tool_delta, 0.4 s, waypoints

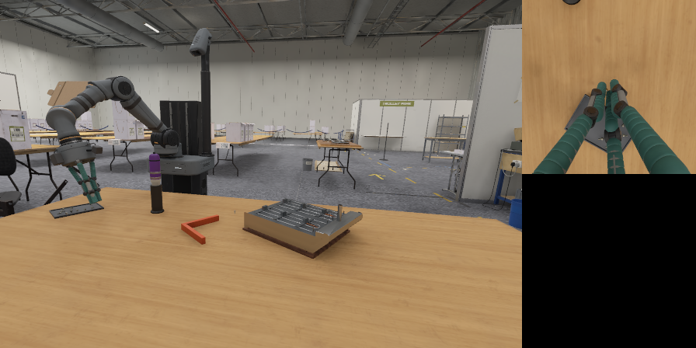R -584 271 848, 33 94 -6, 50 -23 -84, 10. Base. Camera 1086, 0 19 98, 100 -2 0

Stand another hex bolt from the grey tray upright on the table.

R541602537468525467499
